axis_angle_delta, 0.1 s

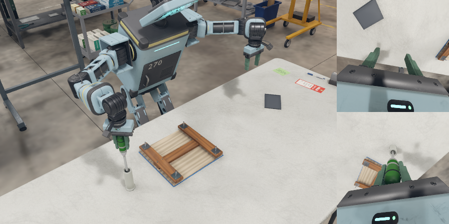R 540 -530 264, 0 0 -100, -71 -71 0, 31. L 471 340 282, 0 0 -100, 0 -100 0, 70. Base. Camera 1406 -919 1122, -65 47 -60, 61 79 -4

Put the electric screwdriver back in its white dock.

right position: -0.4 0.3 -3.4; rotation: 0.94 0.30 -0.15 0.2; gripper: 0.0
left position: 0.0 0.0 0.0
base: 0.0 0.0 0.0
